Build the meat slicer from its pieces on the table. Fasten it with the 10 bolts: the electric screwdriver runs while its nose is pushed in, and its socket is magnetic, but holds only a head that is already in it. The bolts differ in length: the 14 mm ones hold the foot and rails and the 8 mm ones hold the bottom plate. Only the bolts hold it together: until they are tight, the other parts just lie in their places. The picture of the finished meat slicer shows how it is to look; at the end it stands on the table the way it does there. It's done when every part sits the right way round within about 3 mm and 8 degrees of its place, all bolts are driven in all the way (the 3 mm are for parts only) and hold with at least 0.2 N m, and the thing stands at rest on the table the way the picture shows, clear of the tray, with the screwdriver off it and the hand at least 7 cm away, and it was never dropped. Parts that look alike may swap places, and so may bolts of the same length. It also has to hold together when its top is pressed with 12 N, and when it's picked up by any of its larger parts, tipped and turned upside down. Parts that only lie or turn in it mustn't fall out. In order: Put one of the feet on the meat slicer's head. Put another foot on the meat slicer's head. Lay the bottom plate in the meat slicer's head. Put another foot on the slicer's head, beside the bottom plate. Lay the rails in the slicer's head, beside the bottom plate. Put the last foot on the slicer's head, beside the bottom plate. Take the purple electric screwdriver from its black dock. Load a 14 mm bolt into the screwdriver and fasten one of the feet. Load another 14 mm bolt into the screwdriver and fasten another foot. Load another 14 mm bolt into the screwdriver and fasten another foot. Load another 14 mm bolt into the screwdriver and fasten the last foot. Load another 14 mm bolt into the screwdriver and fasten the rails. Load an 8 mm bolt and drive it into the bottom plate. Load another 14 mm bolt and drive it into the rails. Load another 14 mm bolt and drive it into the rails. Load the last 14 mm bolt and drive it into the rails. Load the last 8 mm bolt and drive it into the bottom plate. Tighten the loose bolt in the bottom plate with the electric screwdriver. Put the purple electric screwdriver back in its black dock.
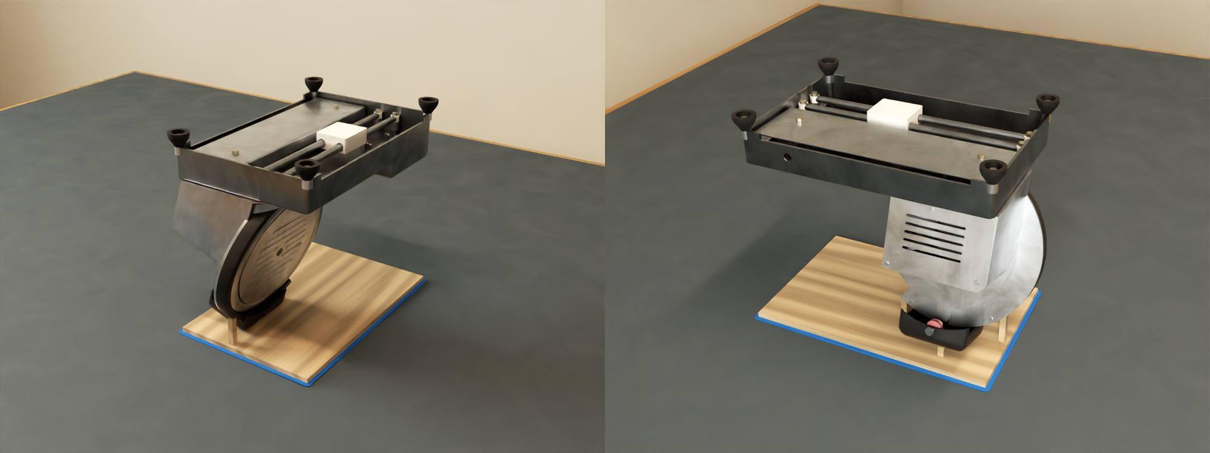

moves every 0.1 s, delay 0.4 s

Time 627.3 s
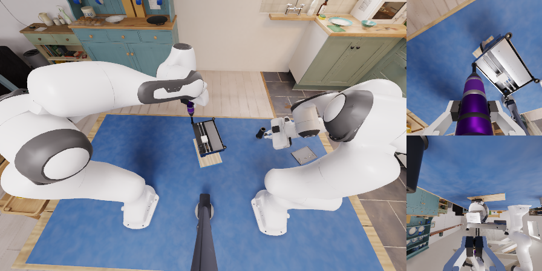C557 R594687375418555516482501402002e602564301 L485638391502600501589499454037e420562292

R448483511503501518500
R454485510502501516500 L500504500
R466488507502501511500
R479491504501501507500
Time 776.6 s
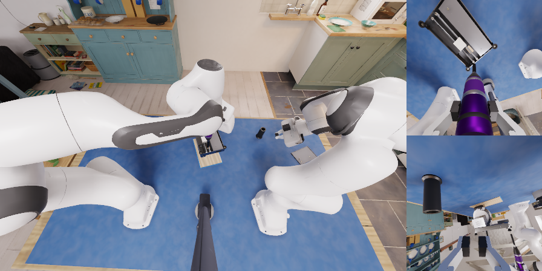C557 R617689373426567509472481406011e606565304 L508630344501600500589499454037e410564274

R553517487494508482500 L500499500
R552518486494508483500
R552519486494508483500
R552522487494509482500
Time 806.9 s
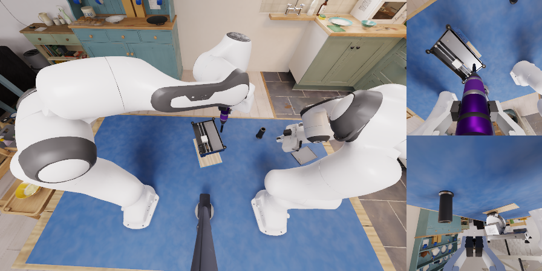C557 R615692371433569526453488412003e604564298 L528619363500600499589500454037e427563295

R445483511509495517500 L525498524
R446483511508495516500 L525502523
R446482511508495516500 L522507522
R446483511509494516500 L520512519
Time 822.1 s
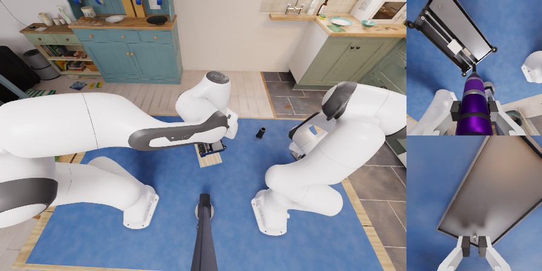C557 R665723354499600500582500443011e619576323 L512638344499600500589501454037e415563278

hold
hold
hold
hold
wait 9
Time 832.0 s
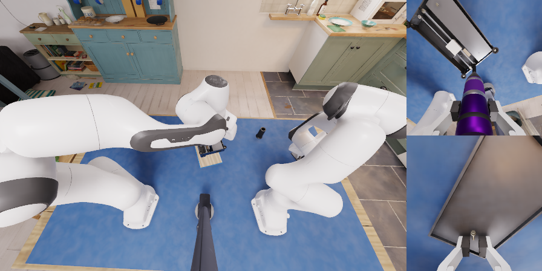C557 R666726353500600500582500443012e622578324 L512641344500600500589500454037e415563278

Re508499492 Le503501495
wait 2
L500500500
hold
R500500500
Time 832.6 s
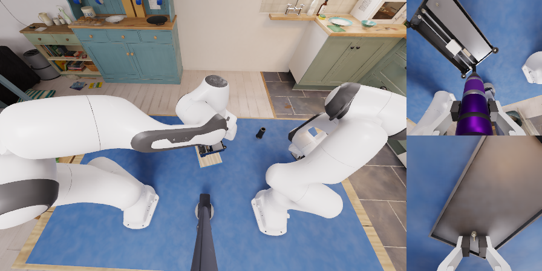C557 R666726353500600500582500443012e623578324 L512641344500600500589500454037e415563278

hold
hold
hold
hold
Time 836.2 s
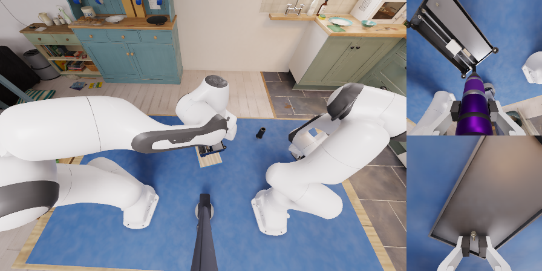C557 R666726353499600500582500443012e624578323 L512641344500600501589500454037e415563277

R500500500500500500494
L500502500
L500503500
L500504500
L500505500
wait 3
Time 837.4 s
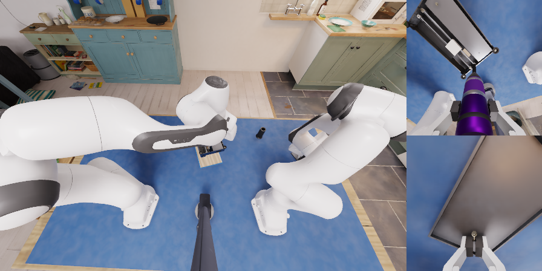C557 R666726353499600500582500443003e624578323 L512641344500600500589500454037e416563277

hold
hold
hold
hold
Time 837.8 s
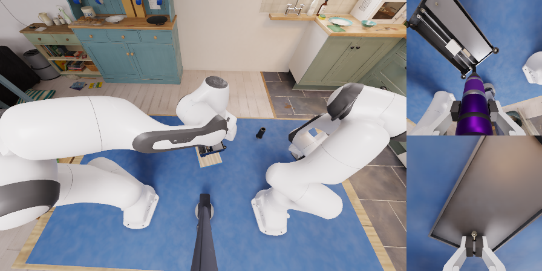C557 R666726353499600500582500443003e624578323 L512642344500600500589501454037e416563277

hold
L500504500
hold
hold
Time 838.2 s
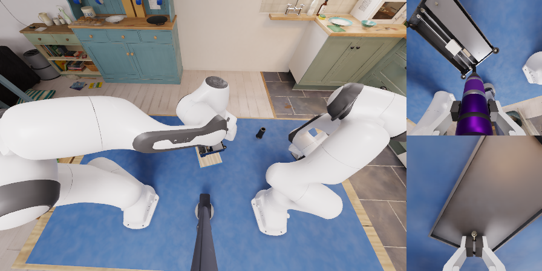C557 R666726353499600500582500443003e624578323 L512642344500600500589501454037e416563278

hold
hold
hold
hold
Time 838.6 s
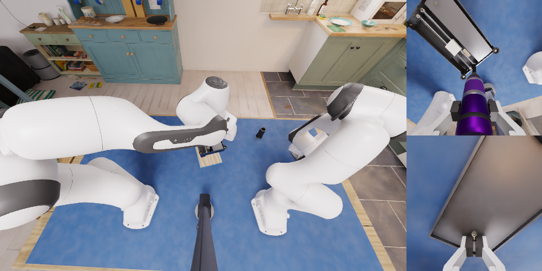C557 R666726353499600500582500443003e624578323 L512642344500600500589500454037e416563278

L500504500
hold
hold
hold
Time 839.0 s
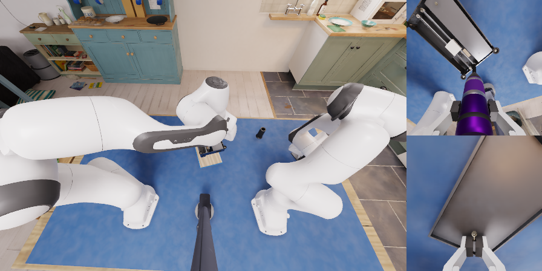C557 R666726353499600500582500443003e624578323 L512642344500600500589500454037e416563278

hold
hold
hold
L500504500
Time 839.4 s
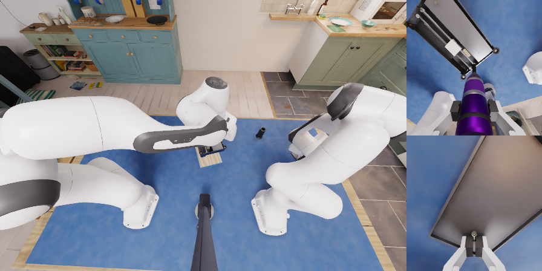C557 R666726353499600500582500443003e624578323 L512642344500600500589500454037e416563278

hold
hold
hold
hold
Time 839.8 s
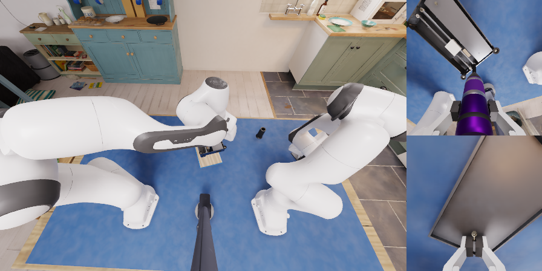C557 R666726353499600500582500443003e624578323 L512642344500600500589500454037e416563278

hold
L500504500
hold
hold
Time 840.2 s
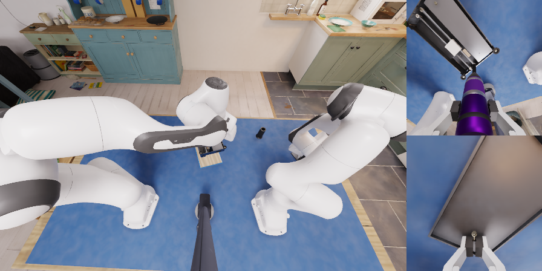C557 R666726353499600500582500443003e624578323 L512643344500600500589500454037e416563278

hold
hold
hold
hold
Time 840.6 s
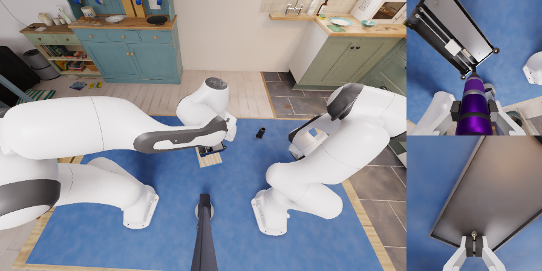C557 R666726353499600500582500443003e624578323 L512643344500600500589500454037e416563278

hold
hold
hold
hold
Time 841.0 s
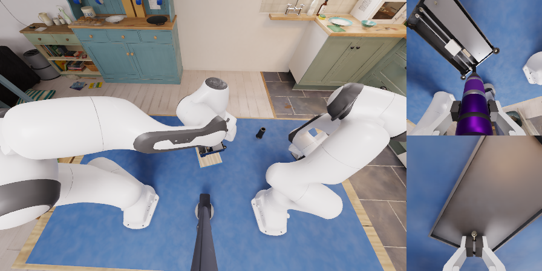C557 R666726353499600500582500443003e624578323 L512643344500600500589500454037e416563278

hold
hold
hold
L500500500
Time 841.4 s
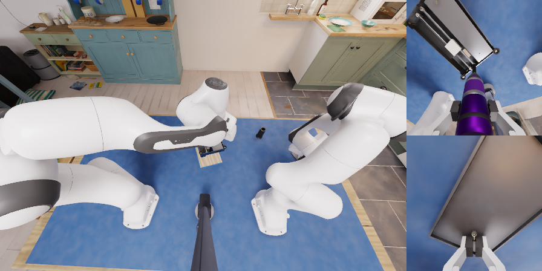C557 R666726353499600500582500443003e624578323 L512643344500600500589500455037e416563278

L500498500
L500498500
hold
hold
hold
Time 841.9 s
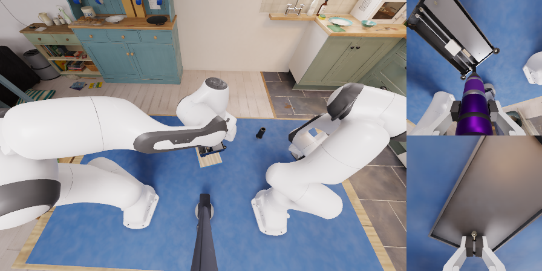C557 R666726353499600500582500443003e624578323 L512643344500600500589500454037e416563278

Re506499493
hold
hold
hold
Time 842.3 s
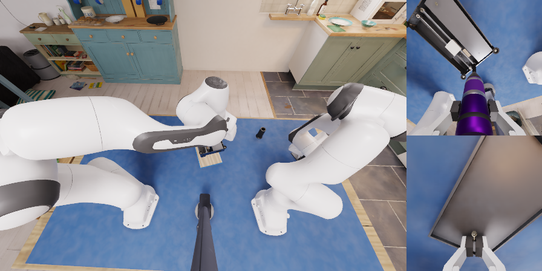C557 R666726353499600500582500443003e624578323 L512642344500600500589500454037e416563277

R500500500
hold
R500500500
hold
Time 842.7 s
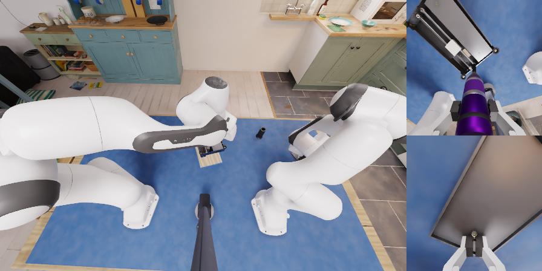C557 R666726353500600500582500443003e626577321 L512642344500600500589500454037e416563278

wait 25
R500499500 L500499500
R499491500500499501500 L500490500
R498483501501497502500 L500479500
R492476503502492505500 L502466502
R485475504503488509500 L506464506
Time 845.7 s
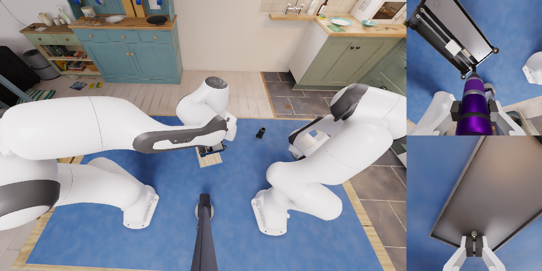C557 R666726353499600500582500443003e626577321 L512642344500600500589500454037e416563278

R478475506503485511500 L517464517
R473478507504485512500 L528468529
R469481508505485512500 L535476537
R469483509506485511500 L537483540
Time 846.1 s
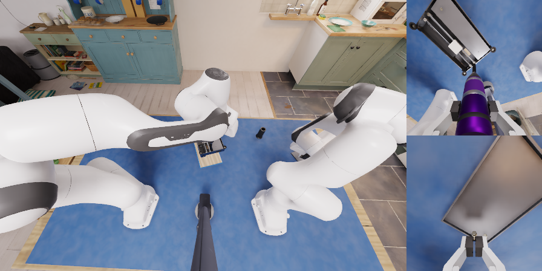C557 R663719354495600502587506450003e622573316 L513633344500600501589500454037e415563276

R468484509506485511500 L539488541
R467485509506485512500 L539489542
R466486509507485512500 L540492542
R466487510509485511500 L539496541
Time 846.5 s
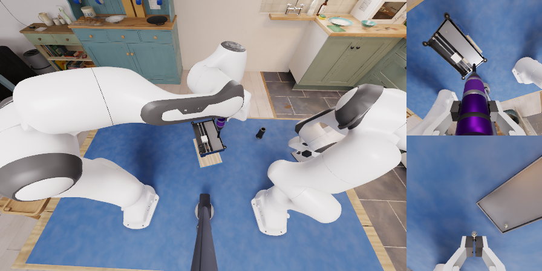C557 R652710356478598505593522471003e615568307 L524621356499600500589501454037e422562288

R466487510509486511500 L536508537
R466488509509486511500 L530518531
R466488509510486511500 L519524519
R466488509511487511500 L508522508
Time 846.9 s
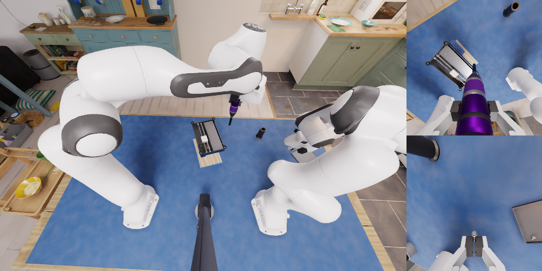C557 R639704360463592508592538494003e608565303 L541617374499600500589501454037e436567310

R466487510511488511500 L502512501
R466488510512488511500 L500504500
R466488510512488510500
R466488509513488510500
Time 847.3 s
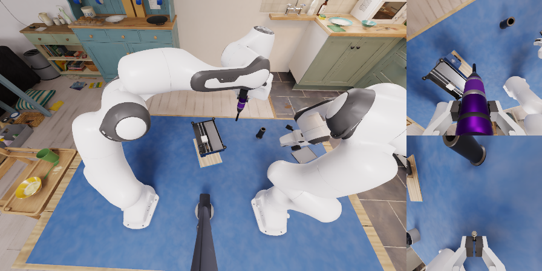C557 R625699364448585511585550519003e604564301 L551625385499600500589500454036e447576325

R467487510514489510500
R467487509514490510500
R466487509514490510500
R466488509514490510500
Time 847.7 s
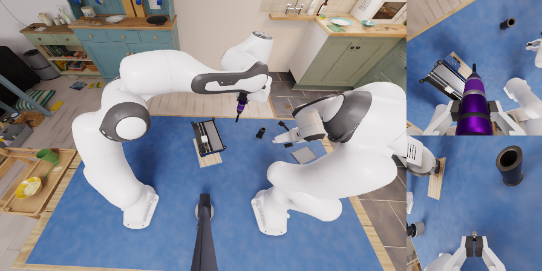C557 R611694368435574514572556542003e601563299 L551627385500600500589500454036e447576325

R466488510515491510500
R467488510516492510500
R467488509516492510500
R467488509516493510500
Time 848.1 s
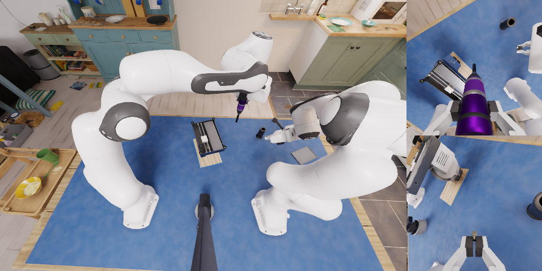C557 R597689372423562516556554563003e599563299 L551627385500600500589500454036e447576325

R466487509516494510500
R467487509516495509500
R467488509517495509500
R467488509517495509500
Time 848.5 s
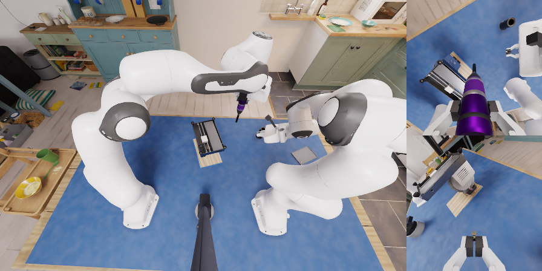C557 R583684375414547518541544580003e598563300 L551627385500600500589500454036e447576325

R466489509517496509500
R467489509517497509500
R468490508517497509500
R471490507515498508500
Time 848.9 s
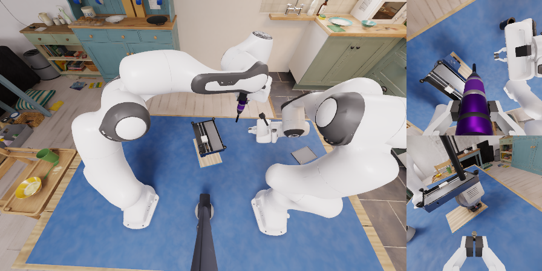C557 R569679379407531520529528592003e598564303 L551627385500600500589500454036e447576325

R477491506511499506500
R484493504506500504500
R492496502
R498498500500500501500
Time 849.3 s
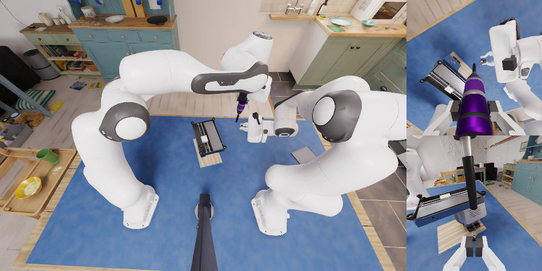C557 R556674383403515521522507597003e598565307 L551627385500600500589500454036e447576325

hold
hold
R500501500 Le502499495
hold
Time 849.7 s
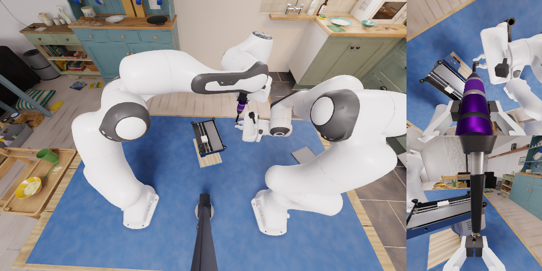C557 R550671384403509521521500598003e598566309 L551627385500600500589500454036e447576325

hold
hold
hold
hold
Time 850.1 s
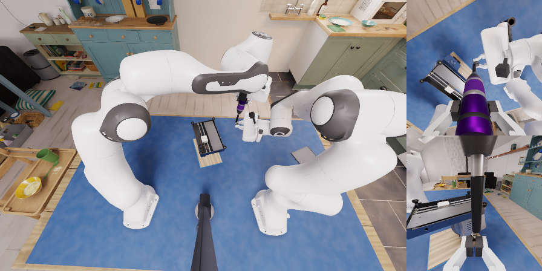C557 R550671384403508521521501598003e598566309 L551627385500600500589500454036e447576324

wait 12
L499499499
L499501497501500499500
L499501497
L499501498
L499501500
hold
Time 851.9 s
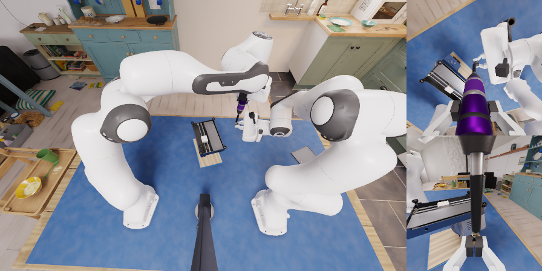C557 R550671384403508521521501598003e598566309 L551627385500600500589500454036e447575323

L500501500
L500501500
L500503500
L500503500
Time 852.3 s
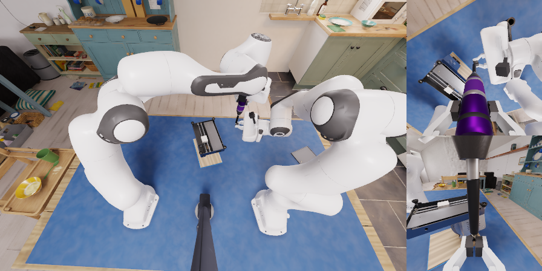C557 R550671384403508521521501598003e598566309 L551628384501600501589500454036e446574322

L500504500
L500504500
L500504500
L500504500
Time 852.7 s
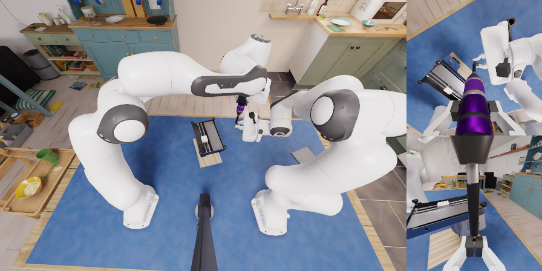C557 R550671384403509521521501598003e598566309 L551629384501600501589500454036e446574322

L500504500
hold
hold
L500502500
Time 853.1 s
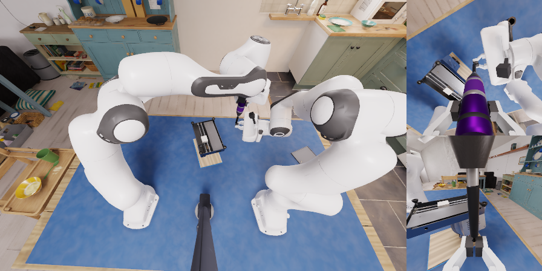C557 R550672384403509521521501598003e598566310 L551630384501600501589500454036e446574322

L500500500
L500500500
L500500500
hold
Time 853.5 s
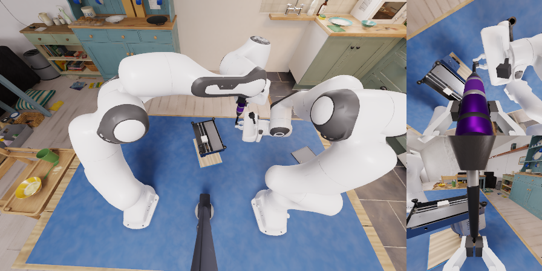C557 R550672384403509521521501598003e598566309 L551630384501600501589500454036e446574322

hold
R500499500
hold
hold
hold
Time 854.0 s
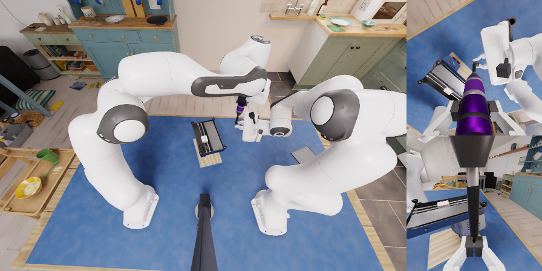C557 R550672384403509521521501598003e598566309 L551630384501600501589500454036e446574322

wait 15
L500499500
L500497500
L500496500
L500496500
R500500500501500502500 L500495500
R500500500501500504500
R500501500501500506500 L500497500
R499500500501500506500
hold
